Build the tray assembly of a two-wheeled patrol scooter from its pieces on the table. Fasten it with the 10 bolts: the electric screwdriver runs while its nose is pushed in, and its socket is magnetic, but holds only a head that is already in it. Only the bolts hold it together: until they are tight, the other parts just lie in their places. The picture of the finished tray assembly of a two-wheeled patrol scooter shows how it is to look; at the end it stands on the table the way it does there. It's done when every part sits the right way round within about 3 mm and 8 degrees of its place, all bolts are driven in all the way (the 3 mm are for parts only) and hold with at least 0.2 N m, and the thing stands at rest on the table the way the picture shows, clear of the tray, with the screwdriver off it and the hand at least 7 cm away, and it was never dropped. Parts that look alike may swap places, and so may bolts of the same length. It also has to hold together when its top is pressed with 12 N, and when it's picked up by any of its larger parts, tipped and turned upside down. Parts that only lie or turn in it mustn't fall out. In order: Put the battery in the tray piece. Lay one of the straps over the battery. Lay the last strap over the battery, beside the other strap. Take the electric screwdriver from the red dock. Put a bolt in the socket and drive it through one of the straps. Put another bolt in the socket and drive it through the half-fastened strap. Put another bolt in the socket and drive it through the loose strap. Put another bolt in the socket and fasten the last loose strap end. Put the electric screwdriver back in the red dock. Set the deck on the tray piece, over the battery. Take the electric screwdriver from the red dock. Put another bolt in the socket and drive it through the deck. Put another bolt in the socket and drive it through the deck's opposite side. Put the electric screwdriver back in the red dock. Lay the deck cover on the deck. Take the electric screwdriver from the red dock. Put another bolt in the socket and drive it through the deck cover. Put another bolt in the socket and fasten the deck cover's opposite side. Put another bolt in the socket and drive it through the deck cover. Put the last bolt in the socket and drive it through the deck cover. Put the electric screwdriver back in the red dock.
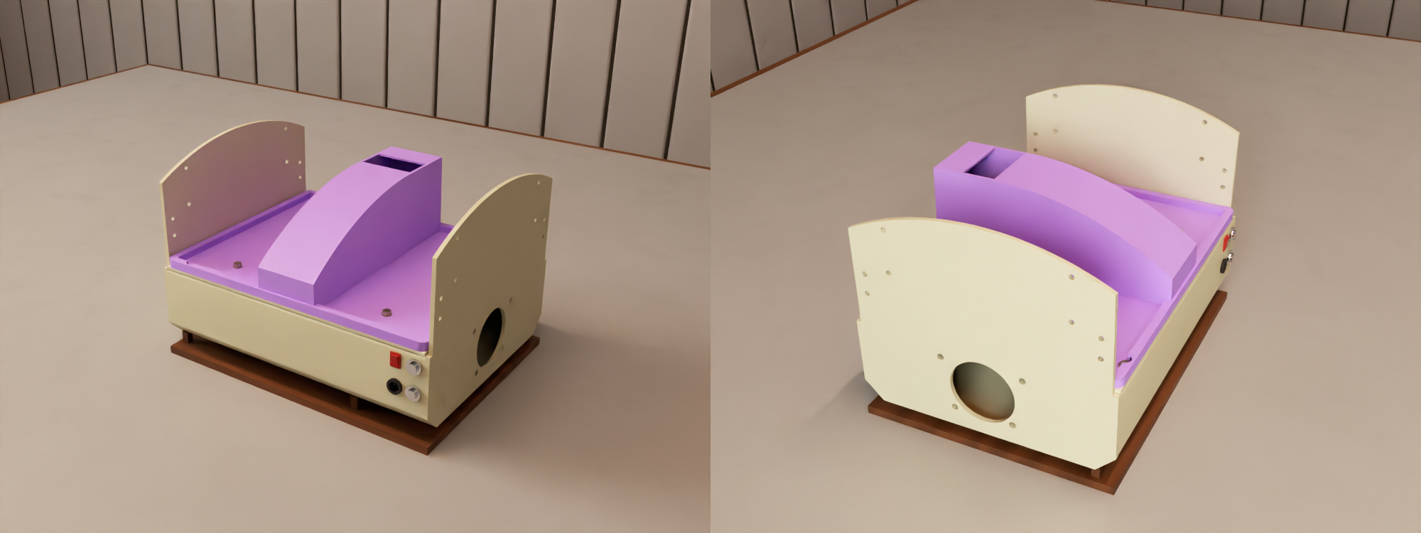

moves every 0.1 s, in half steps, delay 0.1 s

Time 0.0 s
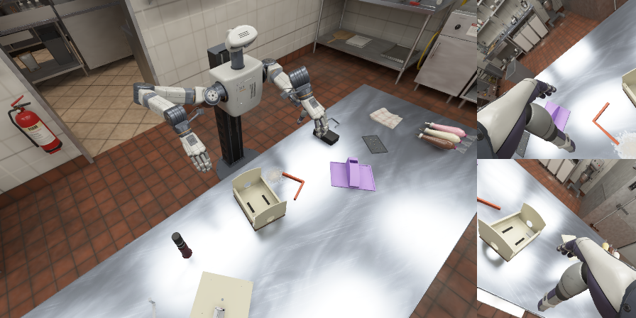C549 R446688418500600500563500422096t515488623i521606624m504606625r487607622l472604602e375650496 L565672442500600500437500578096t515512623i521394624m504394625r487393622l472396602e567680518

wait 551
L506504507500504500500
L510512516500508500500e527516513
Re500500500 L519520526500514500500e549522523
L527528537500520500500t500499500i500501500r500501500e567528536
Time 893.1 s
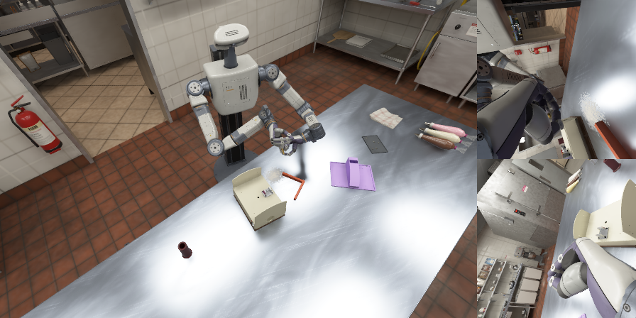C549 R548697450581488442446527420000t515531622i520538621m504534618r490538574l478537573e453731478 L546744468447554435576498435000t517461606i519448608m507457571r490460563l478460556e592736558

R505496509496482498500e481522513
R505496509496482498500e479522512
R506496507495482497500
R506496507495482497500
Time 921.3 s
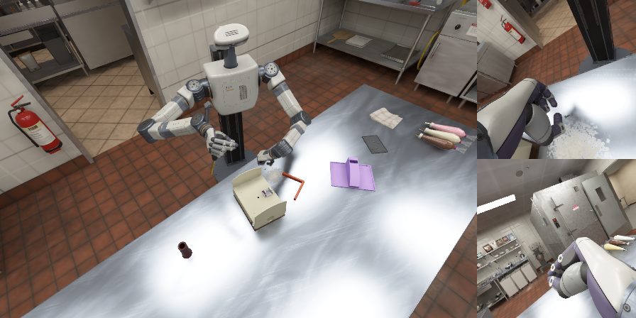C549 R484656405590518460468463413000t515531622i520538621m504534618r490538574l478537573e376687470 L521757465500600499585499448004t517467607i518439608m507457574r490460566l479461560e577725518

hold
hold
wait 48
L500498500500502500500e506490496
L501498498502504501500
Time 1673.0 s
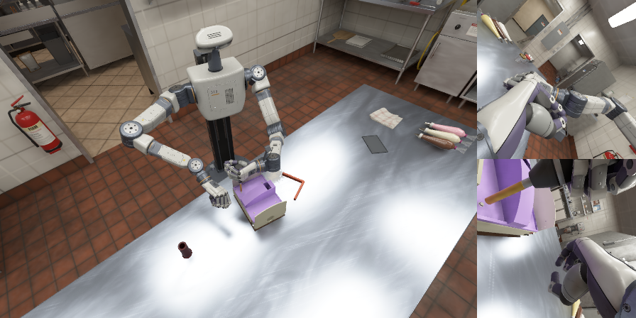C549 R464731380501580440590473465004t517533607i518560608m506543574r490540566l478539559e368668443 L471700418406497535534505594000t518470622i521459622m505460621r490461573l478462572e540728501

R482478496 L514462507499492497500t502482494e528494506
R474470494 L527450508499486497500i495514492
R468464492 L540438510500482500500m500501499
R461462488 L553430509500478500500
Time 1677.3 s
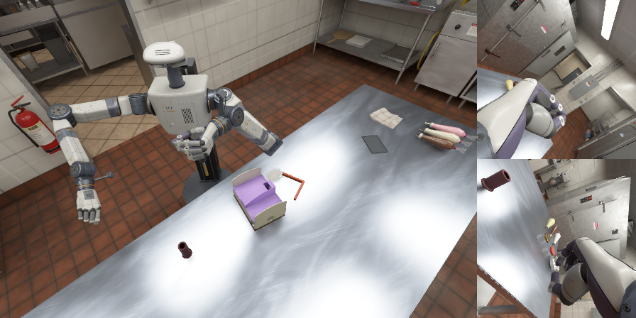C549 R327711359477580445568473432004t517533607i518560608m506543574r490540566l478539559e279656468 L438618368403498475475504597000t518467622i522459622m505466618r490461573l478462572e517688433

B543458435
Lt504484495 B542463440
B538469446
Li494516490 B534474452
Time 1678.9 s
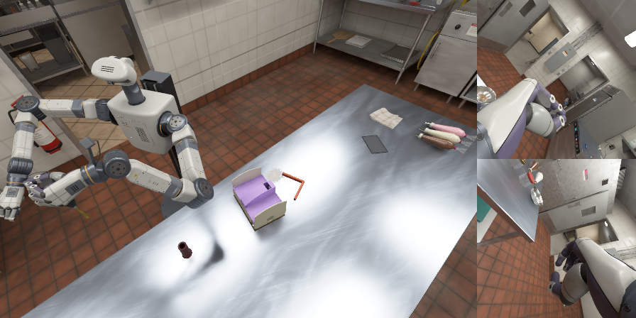C549 R243712368459580456541473413004t517533607i518560608m506543574r490540566l478539559e234656487 L350618339400498509509504600000t518468622i521459622m505466618r490461573l478462572e447688374

hold
L499498502
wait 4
Lt505483495
hold
L500500500i493516489
hold
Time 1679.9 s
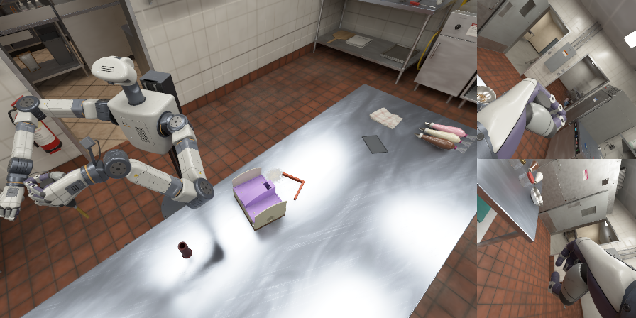C549 R243711368459580456541473413004t517533607i518560608m506543574r490540566l478539559e234656487 L350618339400498509509504600000t518468623i521460622m505466618r490461573l478462571e447688374

Lt504483494
L500498500
hold
L503500504495496497500
L505502504487492494500
L507508503477486492500
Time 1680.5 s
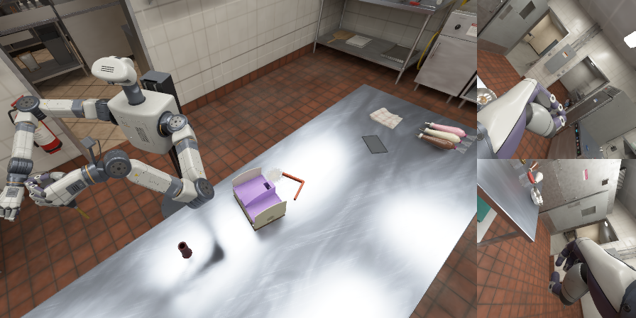C549 R243712368459580456541473413004t517533607i518560608m506543574r490540566l478539559e234656487 L351618339400499507507507600000t518468623i522460622m505466618r490461573l478462571e447688374

L512512503470480488500t505483494
L515514505463476485500
L519514507457472484500i493516490
L517518506454468481500
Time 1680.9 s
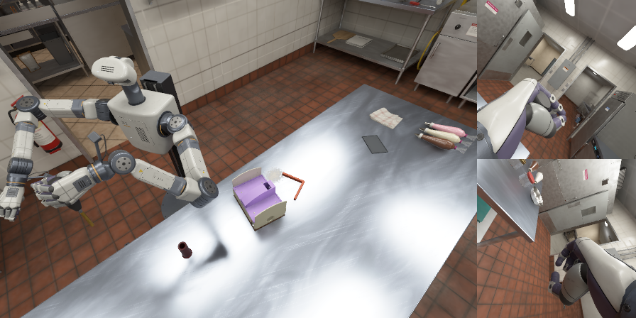C549 R243711368459580456541473413004t517533607i518560608m506543574r490540566l478539559e234656487 L353621339401507490493531595000t518468623i522460622m505466618r490461573l478462571e451689376

L515520505453466478500
R500500500 L514520507454466476500
L516520508455466474500i493517489
L517520506456466471500
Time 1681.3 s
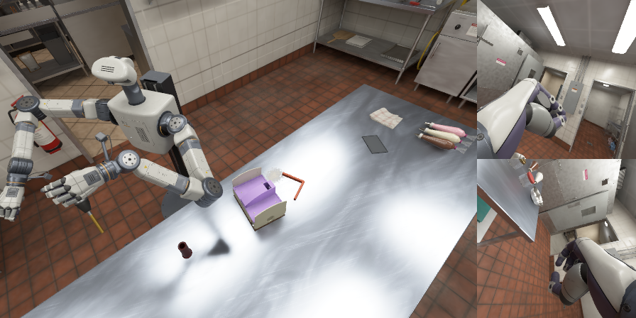C549 R243712368459580456541473413004t517533607i518560608m506543574r490540566l478539559e234656487 L357626339409515462479563574000t518468622i522459622m505466618r490461573l478463571e455693379

L517522506457464469500e519504511
L515520505460464468500
L515520505461464466500
L514518504461464466500
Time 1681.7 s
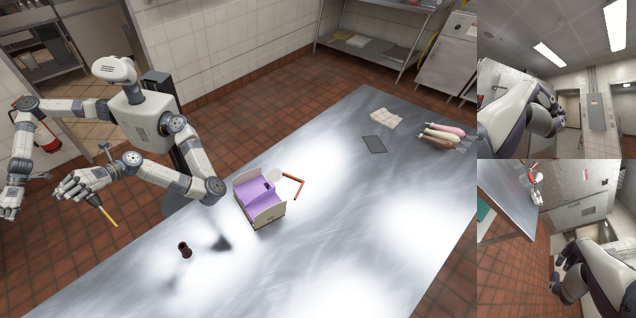C549 R244711368459580456541473413004t517533607i518560608m506543574r490540566l478539559e234656487 L362631339427517434480587545000t518468623i522459622m505466618r490461573l478463571e458695381

L513518506463464465500e513496506
L514520504466464464500
L514520504465464461500
L512524503467464462500
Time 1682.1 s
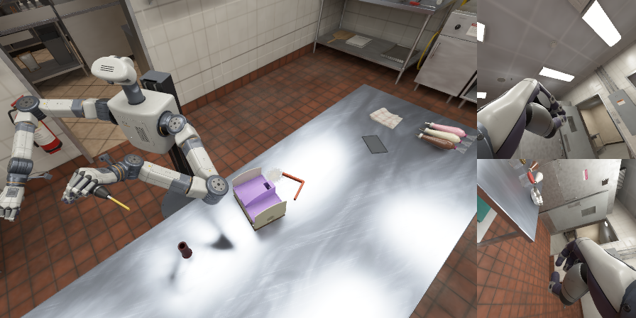C549 R243711368459580456541473413004t517533607i518560608m506543574r490540566l478539559e234656487 L366635339455510411500599511000t518468623i522459622m505466618r490461573l478463571e462696383

L511522505468464461500e514494504
L514524504469464459500
L516524503469464459500
L516526503470464460500e517494510
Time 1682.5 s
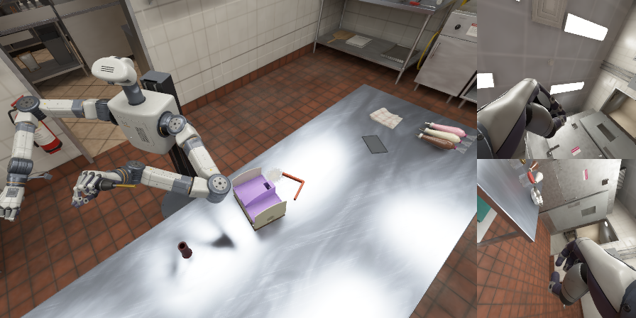C549 R243712368459580456541473413004t517533607i518560608m506543574r490540566l478539559e234656487 L370640340479498402525596492000t518468623i521459622m505466618r490461573l478463571e464695384

L517526501472464460500
L514524498473464459500
L512524497474464457500
L514524498474464457500e516490508
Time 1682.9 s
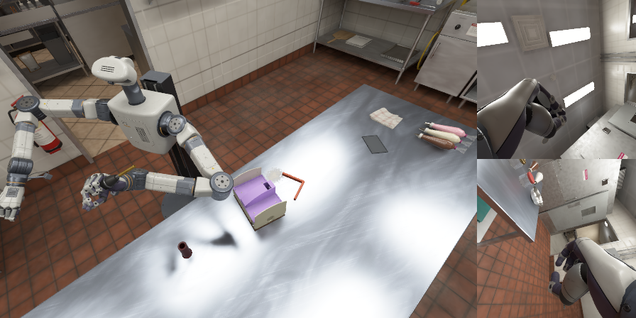C549 R243711368459580456541473413004t517533607i518560608m506543574r490540566l478539559e234656487 L374644340503478402556581483000t518468623i521459622m505466618r490461573l478463571e468695386

L514524498476468462500
L507512499488482479500
L503502499
hold
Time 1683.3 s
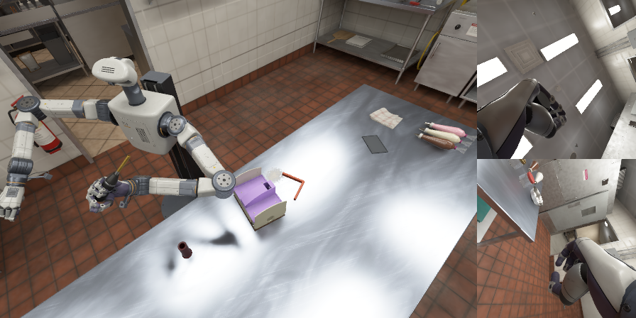C549 R244711368459580456541473413004t517533607i518560608m506543574r490540566l478539559e234656487 L377648340515462409575565485000t518468623i521459622m505466618r490461573l478463571e471694388

hold
hold
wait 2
L503504499499494493500
L508514497489480477500
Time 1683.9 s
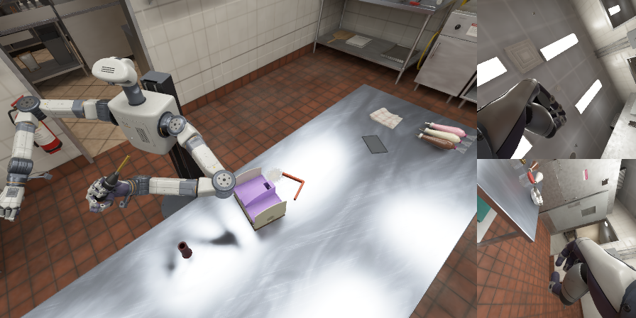C549 R243711368459580456541473413004t517533607i518560608m506543574r490540566l478539559e234656487 L377648340515462409575564486000t518468623i521459622m505466618r490461573l478463571e471694388

L513522495478468461500
L518526495477466456500e522486515
L519528493475466455500
L519524493475466455500
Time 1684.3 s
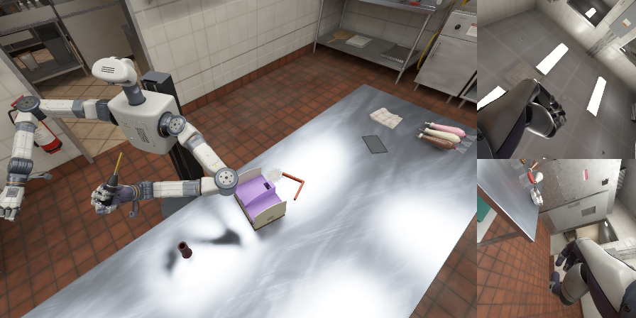C549 R243711368459580456541473413004t517533607i518560608m506543574r490540566l478539559e234656487 L380652339521443421592539496000t518468623i521459622m505466618r490461573l478463571e474693390

L520524494477466456500
L521524497477466456500
L522522495477468454500
L525522494477468454500e527476522
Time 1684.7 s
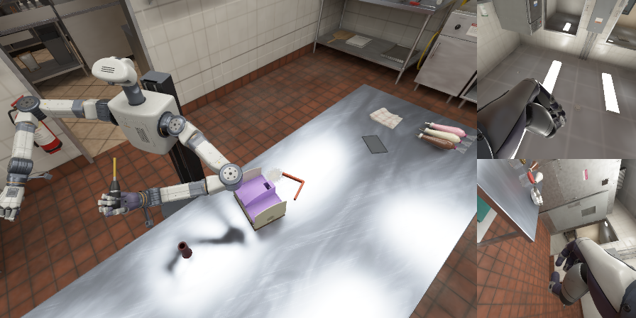C549 R243712368459580456541473413004t517533607i518560608m506543574r490540566l478539559e234656487 L384657339516422439598508517000t518468623i521459622m505466618r490461573l478463571e479691394

L525524494477468454500
L526522497476468453500
L525522499476470453500
L524520500476470453500
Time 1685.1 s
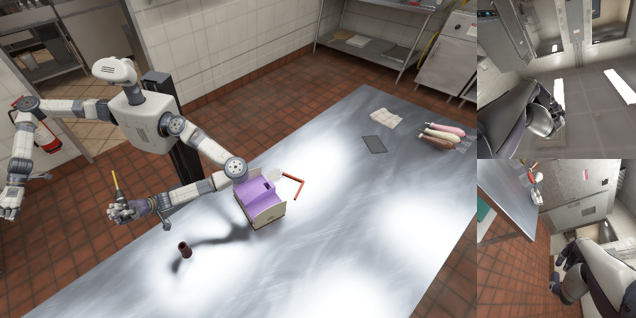C549 R243712368459580456541473413004t517533607i518560608m506543574r490540566l478539559e234656487 L389662339498409458589479541000t518468623i521459622m505466618r490461573l478463571e485687399

L523520498477470454500
L524520496476470451500
L526518497476472451500
L524518500476472451500i493517489
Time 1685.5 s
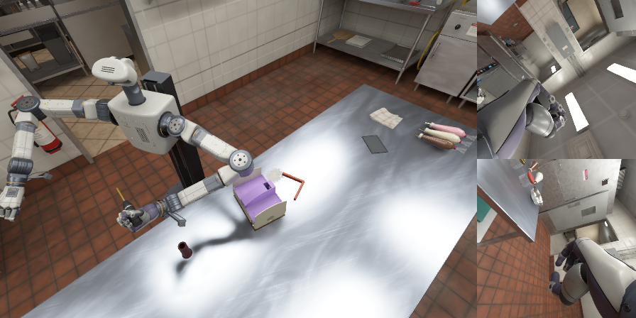C549 R243712368459580456541473413004t517533607i518560608m506543574r490540566l478539559e234656487 L394667339468409474562460567000t518468623i521459622m505466618r490461573l478463571e492681407

L524518500478474452500
L525516499477474450500
L525516499477476450500
L523516498477476450500
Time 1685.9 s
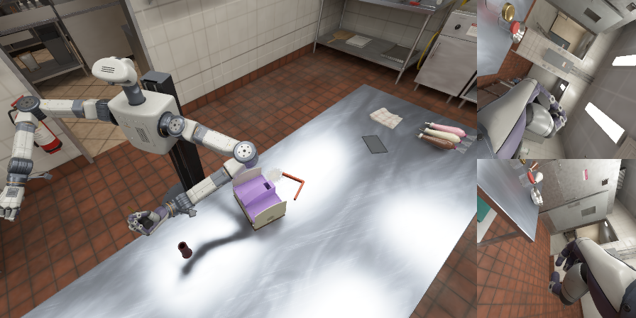C549 R243711368459580456541473413004t517533607i518560608m506543574r490540566l478539559e234656487 L398672339443420481534456583000t518468623i521459622m505466618r490461573l478463571e495677412

L521516499477476450500
L518516500478476448500
L517516501476478447500
L517516501476480447500
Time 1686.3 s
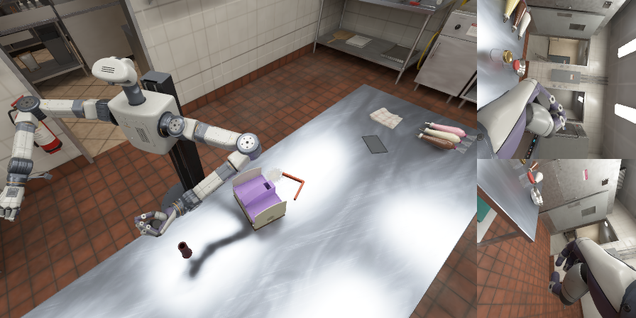C549 R243711368459580456541473413004t517533607i518560608m506543574r490540566l478539559e234656487 L401677339420443481502465594000t518468623i521459622m505466618r490461573l478463571e499672418

L517518501477478445500
L514518502479478446500
L513520501482482449500
L511524501484486455500
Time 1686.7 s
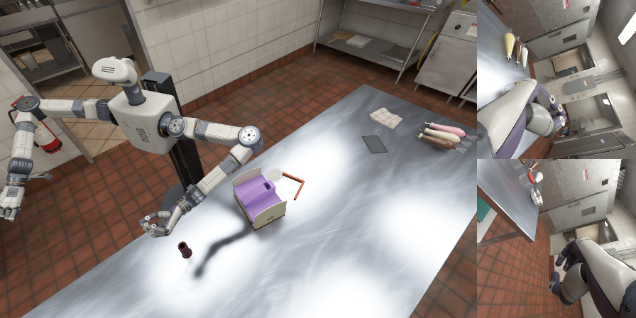C549 R243711368459580456541473413004t517533607i518560608m506543574r490540566l478539559e234656487 L404682339407475474477485596000t518468623i521459622m505466618r490461573l478463571e501667424

L508530502485488462500
L508534502489490473500
L505536503493494481500
L503534504
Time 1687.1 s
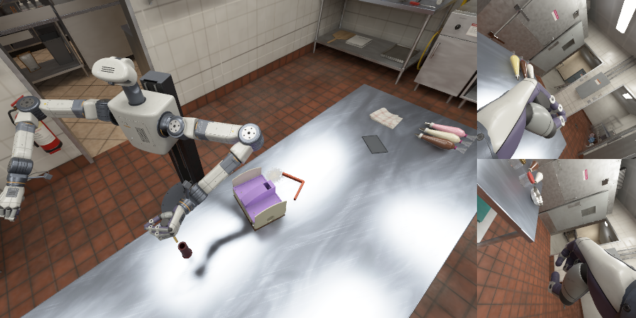C549 R243711368459580456541473413004t517533607i518560608m506543574r490540566l478539559e234656487 L406691339405496468468502595000t518468623i521459622m505466618r490461573l478463571e501666425

L503528504499498497500
L502520501i493518488
L500510500501500498500
hold
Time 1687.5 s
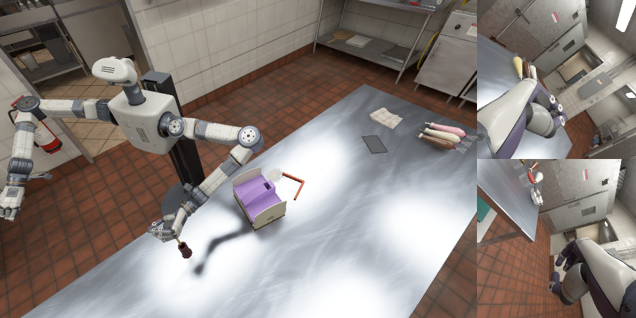C549 R243711368459580456541473413004t517533607i518560608m506543574r490540566l478539559e234656487 L407695339406497467467503594000t518468623i521460622m505466618r490461573l478463571e501667424

hold
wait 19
L500502500499500497500
L499504502
L499512502499500497500
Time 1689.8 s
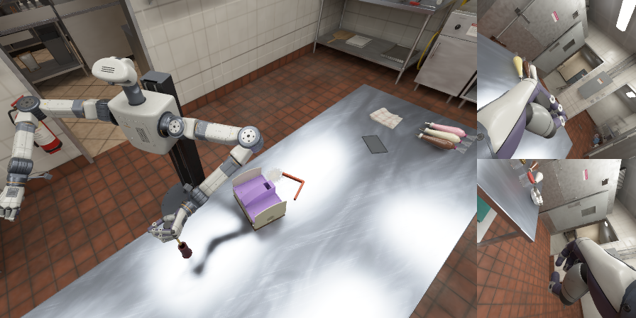C549 R243711368459580456541473413004t517533607i518560608m506543574r490540566l478539559e234656487 L406696339406497467467504594000t518468623i521460622m505466618r490461573l478463571e501667423

L502520501
L502530501499500497500
L500536500
L498544499
